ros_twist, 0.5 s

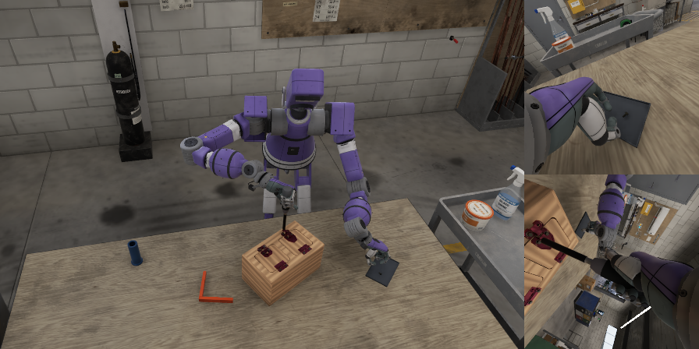R 552 -58 332, 93 21 -31, -24 97 -7, 0, tips 65 96 78, 21 30 73, 6 27 62, -11 24 57. L 560 332 33, 27 7 -96, 21 -98 -1, 7, tips 18 -31 106, 18 -63 108, 6 -44 74, -10 -40 66. Base. Camera 1588 -211 1386, -76 3 -64, 1 100 3

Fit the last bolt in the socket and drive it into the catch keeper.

right_twist: {linear: {x: 0.000, y: 0.000, z: 0.000}, angular: {x: 0.00, y: 0.00, z: 0.00}}
right_gripper: {position: 0.000}
right_thumb: {thumb_x: 0.000, thumb_y: 0.000, thumb_z: 0.000}
right_index: {index_x: 0.000, index_y: 0.000, index_z: 0.000}
right_middle: {middle_x: 0.000, middle_y: 0.000, middle_z: 0.000}
right_ring: {ring_x: 0.000, ring_y: 0.000, ring_z: 0.000}
left_twist: {linear: {x: 0.039, y: 0.021, z: -0.047}, angular: {x: 0.00, y: 0.00, z: -0.02}}
left_gripper: {position: 0.007}
left_thumb: {thumb_x: 0.000, thumb_y: 0.000, thumb_z: 0.000}
left_index: {index_x: 0.000, index_y: 0.000, index_z: 0.000}
left_middle: {middle_x: 0.000, middle_y: 0.000, middle_z: 0.000}
left_ring: {ring_x: 0.000, ring_y: 0.000, ring_z: 0.000}
cmd_vel: {linear: {x: 0.000, y: 0.000}, angular: {z: 0.000}}
